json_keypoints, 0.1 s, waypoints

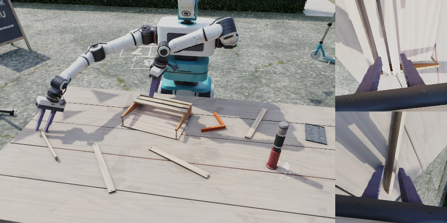R 611 -675 25, 38 -37 -85, 61 -59 53, 35. L 356 -142 144, -5 -24 -97, 98 -21 0, 44. Base. Camera 1597 128 875, -82 -13 -56, -16 99 0
{"right": {"points": [565.5, -630.1, 127.2, 594.1, -658.6, 11.0, 627.2, -691.0, 39.9]}, "left": {"points": [361.3, -113.4, 260.1, 387.0, -148.5, 143.7, 324.3, -134.8, 143.4]}, "base": [0.0, 0.0, 0.000]}

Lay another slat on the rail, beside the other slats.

{"right": {"points": [565.6, -630.5, 127.3, 604.8, -669.2, 20.2, 616.8, -681.1, 30.7]}, "left": {"points": [361.9, -114.3, 260.0, 386.9, -149.1, 143.4, 324.1, -135.4, 143.6]}, "base": [0.3, 0.0, 0.000]}
